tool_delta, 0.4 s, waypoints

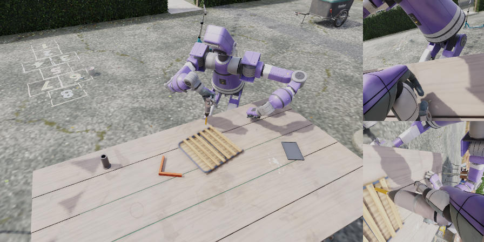R 180 838 1110, 31 64 -70, 76 28 59, 0, tips 71 93 79, 21 36 83, 4 38 72, -12 43 47. L 507 1047 1270, 21 95 22, 72 0 -69, 5, tips 18 -33 107, 18 -61 108, 6 -43 74, -10 -40 66. Base. Camera 1063, -1 64 76, 100 1 0

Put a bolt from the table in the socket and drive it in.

R500500499500501500500t494503502i500499494m501501494r499503499 L503499518497500509499t500499500i500500500m500500500r500500500
